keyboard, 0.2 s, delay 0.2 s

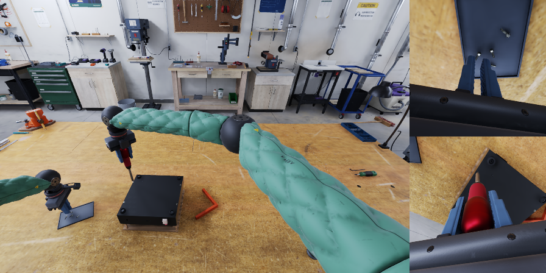R -359 526 629, 0 100 -1, 71 1 70, 35. L -671 781 536, 0 100 0, 18 0 -98, 10. Camera 1572, 0 54 84, 100 -1 0

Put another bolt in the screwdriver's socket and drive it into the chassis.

R> x10
